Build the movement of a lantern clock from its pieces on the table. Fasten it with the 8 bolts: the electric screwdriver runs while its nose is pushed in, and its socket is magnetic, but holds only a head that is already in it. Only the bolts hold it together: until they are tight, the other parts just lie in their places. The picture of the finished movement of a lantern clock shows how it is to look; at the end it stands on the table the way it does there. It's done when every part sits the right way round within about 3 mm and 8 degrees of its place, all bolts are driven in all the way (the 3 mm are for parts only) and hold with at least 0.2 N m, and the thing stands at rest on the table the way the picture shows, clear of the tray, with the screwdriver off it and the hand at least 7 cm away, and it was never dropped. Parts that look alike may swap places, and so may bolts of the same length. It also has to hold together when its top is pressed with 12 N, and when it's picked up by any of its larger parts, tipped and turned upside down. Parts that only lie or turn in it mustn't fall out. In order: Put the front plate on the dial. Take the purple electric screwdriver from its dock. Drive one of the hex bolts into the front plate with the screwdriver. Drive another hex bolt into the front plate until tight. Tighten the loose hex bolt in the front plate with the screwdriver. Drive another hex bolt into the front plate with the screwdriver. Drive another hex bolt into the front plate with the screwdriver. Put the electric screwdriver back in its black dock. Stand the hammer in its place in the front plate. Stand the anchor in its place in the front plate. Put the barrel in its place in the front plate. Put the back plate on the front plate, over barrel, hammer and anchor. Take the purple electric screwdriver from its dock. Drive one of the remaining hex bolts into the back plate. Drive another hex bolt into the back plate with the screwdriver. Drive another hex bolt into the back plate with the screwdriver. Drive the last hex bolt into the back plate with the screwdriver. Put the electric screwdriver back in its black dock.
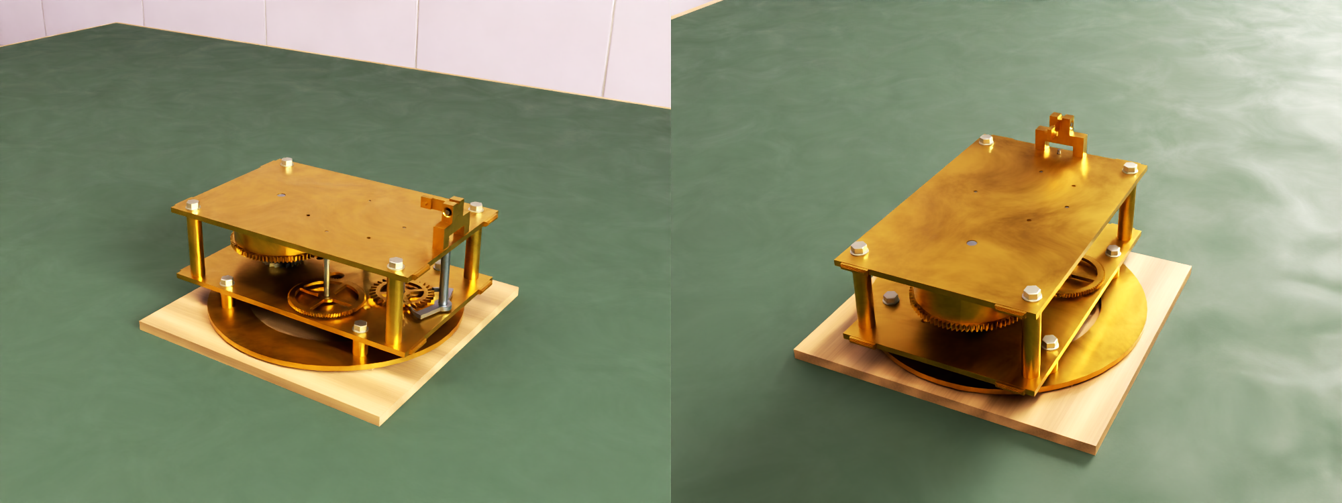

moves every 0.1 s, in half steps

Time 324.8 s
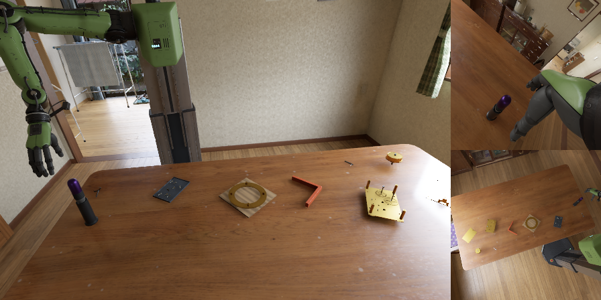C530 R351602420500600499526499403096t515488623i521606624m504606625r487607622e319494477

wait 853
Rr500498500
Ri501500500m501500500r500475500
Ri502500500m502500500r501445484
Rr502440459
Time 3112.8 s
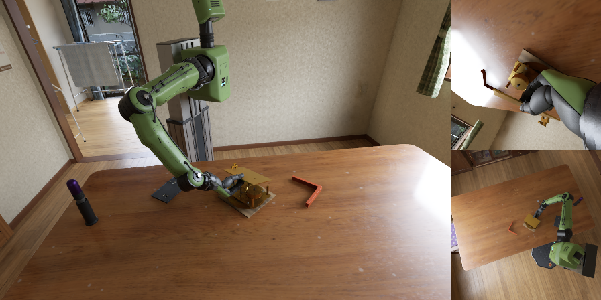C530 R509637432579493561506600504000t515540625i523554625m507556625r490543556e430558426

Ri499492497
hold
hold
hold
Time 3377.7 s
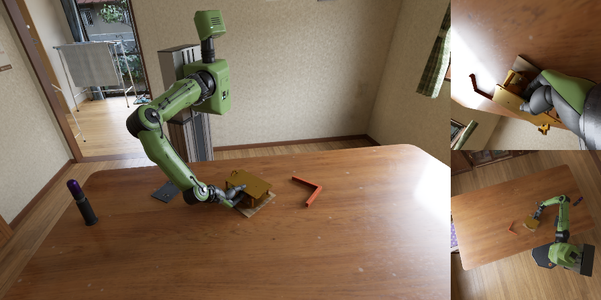C530 R510650432576492565505600506000t515541625i523554626m507554625r490543556e433572425

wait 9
Rt501514495
hold
hold
hold
hold
hold
Rm499496499
hold
hold
hold
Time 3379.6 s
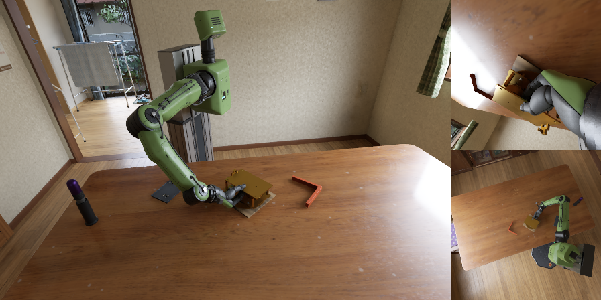C530 R510650432576492565505600506000t515541625i523554626m506554625r490543556e433572425

Rm500496498
hold
hold
hold
hold
hold
hold
hold
hold
hold
hold
Rm499495498
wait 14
Ri499491496
hold
Rt501514495
R500498500
hold
Rm500495497
hold
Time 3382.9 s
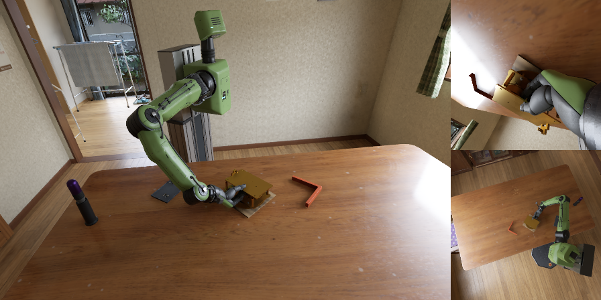C530 R510650432576492565505600506000t515541625i525554625m506554625r490543556e433572425

hold
hold
hold
hold
hold
hold
hold
hold
hold
hold
hold
hold
hold
hold
hold
hold
hold
hold
hold
hold
hold
hold
Ri497490496
Rt502514495
hold
hold
hold
hold
Rt501514495
hold
hold
hold
hold
hold
hold
hold
hold
hold
hold
hold
hold
hold
hold
hold
hold
hold
hold
hold
hold
hold
hold
hold
hold
hold
hold
hold
hold
hold
hold
hold
hold
hold
hold
hold
hold
hold
Ri497489496
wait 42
R500496502
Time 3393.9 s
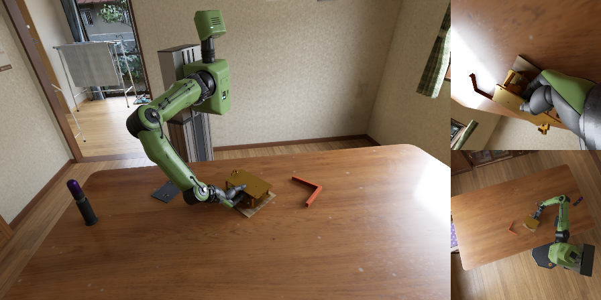C530 R510650432576492565505600506000t515541625i524554626m506554625r490543556e433572425

hold
Rt501514495
hold
hold
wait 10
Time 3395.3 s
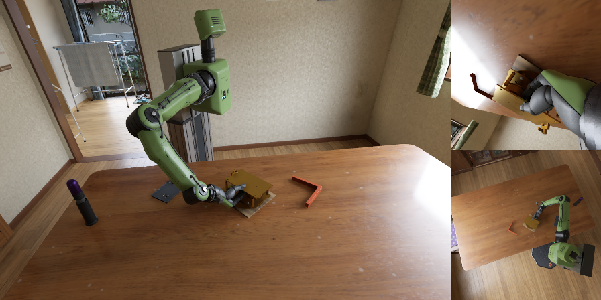C530 R510650432576492565505600506000t515541625i524554626m506554625r490543556e433572425

hold
hold
hold
hold
hold
hold
hold
hold
hold
hold
hold
hold
hold
hold
hold
hold
hold
hold
Rt500514495
hold
hold
Rt501514495
hold
hold
hold
hold
hold
hold
hold
hold
hold
hold
hold
hold
hold
hold
hold
hold
hold
hold
hold
hold
hold
hold
hold
hold
hold
hold
hold
hold
hold
hold
hold
hold
hold
hold
hold
hold
hold
hold
hold
hold
hold
hold
hold
hold
hold
hold
hold
hold
hold
hold
Rm500496498
Rt502514495
hold
hold
Rt501514495
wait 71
R500500500
R500502500t502514495
R500504500
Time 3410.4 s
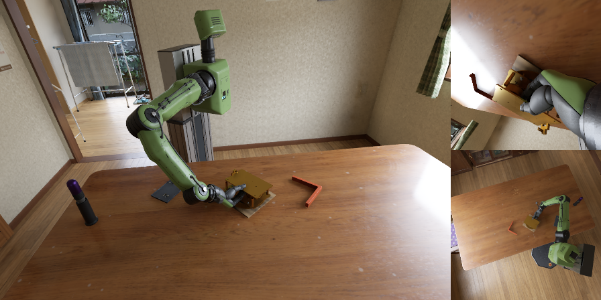C530 R510650432576492565505600506000t515541625i524554626m506554625r490543556e433572425

hold
hold
hold
hold
hold
hold
hold
Rm500497499
hold
hold
Rt501514495
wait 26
Rm500496498
hold
hold
Rm499497498
hold
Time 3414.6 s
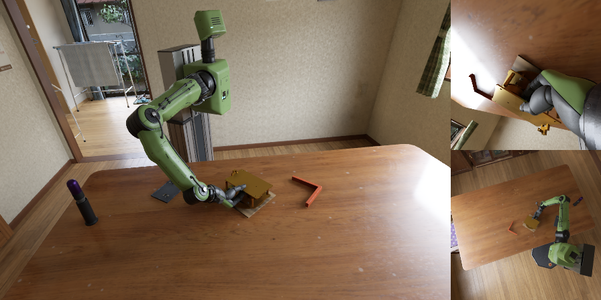C530 R510651432576493565505600505000t515540625i524553626m507554625r490543556e433572425

hold
hold
hold
hold
hold
hold
hold
hold
hold
hold
hold
hold
hold
hold
hold
hold
hold
hold
hold
Rt501515495
hold
hold
hold
hold
hold
hold
hold
hold
hold
hold
hold
hold
hold
hold
Rt501515494
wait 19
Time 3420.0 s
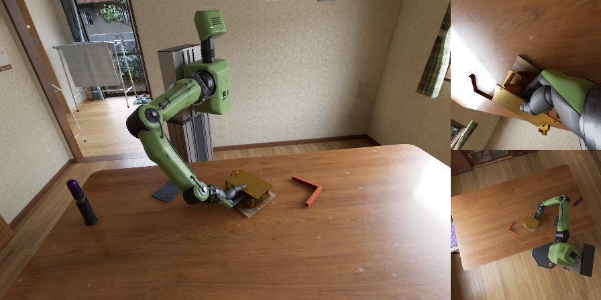C530 R510651432576493565505600505000t515541625i524553626m506554625r490543556e433572425

hold
hold
hold
hold
hold
hold
hold
hold
hold
hold
hold
R500498502
hold
hold
hold
hold
hold
hold
hold
hold
hold
hold
hold
hold
hold
hold
hold
hold
hold
hold
hold
hold
hold
hold
hold
hold
hold
hold
hold
hold
hold
hold
hold
hold
hold
hold
hold
hold
hold
hold
hold
hold
hold
hold
hold
hold
hold
hold
Rt501514495
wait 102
Rt500514495
hold
hold
Rt501514495
hold
hold
hold
hold
hold
hold
hold
hold
R498496500
hold
R500496502m500496498
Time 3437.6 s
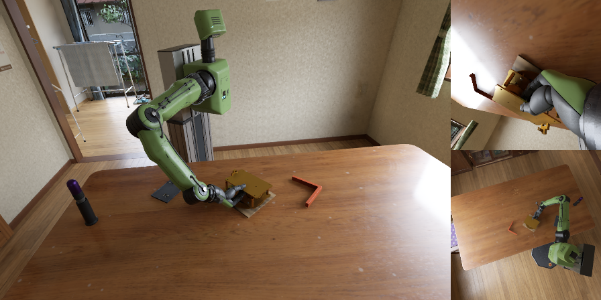C530 R510650432576492565505600506000t515541625i524554626m506554625r490543556e433572425

hold
hold
hold
hold
hold
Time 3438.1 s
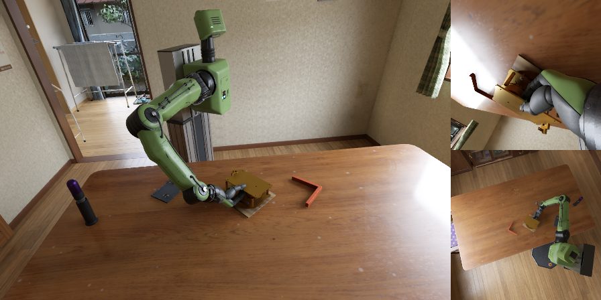C530 R510650432576492565505600506000t515541625i524554626m507554625r490543556e433572425

hold
hold
hold
hold
hold
hold
hold
hold
hold
hold
Rm500496499
hold
hold
hold
hold
hold
Rt502514495
hold
hold
hold
Rm499496498
hold
hold
hold
hold
hold
hold
hold
hold
Rt501514495
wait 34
Rm500495498
hold
hold
Rm500496498
hold
hold
hold
hold
hold
hold
hold
hold
hold
hold
Rt502514495
hold
hold
hold
hold
hold
hold
hold
hold
hold
hold
hold
hold
hold
hold
hold
hold
hold
hold
hold
hold
hold
hold
Rm499495498
hold
hold
hold
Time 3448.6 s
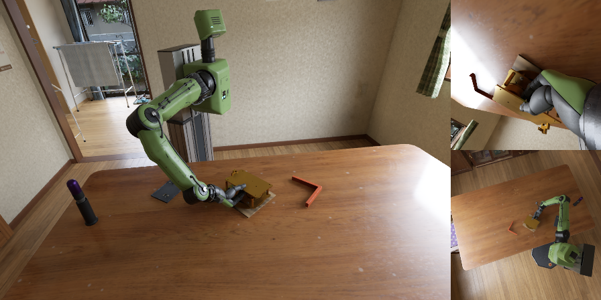C530 R510650432576492565505600506000t515541625i524553626m506554625r490543556e433572425

hold
hold
hold
hold
hold
Ri498490496
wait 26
Rm500495497
hold
hold
hold
hold
hold
hold
hold
hold
Rm499496498
hold
hold
Rm499495498
hold
Ri497489495
hold
hold
